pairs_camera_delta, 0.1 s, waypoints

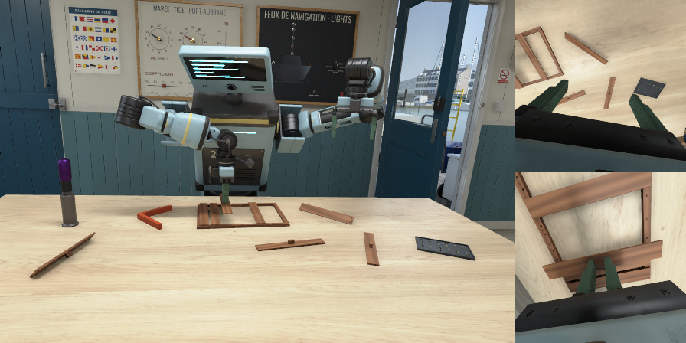R -113 95 1163, -4 97 23, 16 23 -96, 17. L 315 -121 1083, -3 97 23, 94 11 -31, 110. Base. Camera 1194, 4 -97 -23

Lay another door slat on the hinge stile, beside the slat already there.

R: position x=-2 y=+25 z=+5 grip=-17 | L: position x=-1 y=+0 z=-1 | base forward=+0 left=+0 turn_left=+0.0
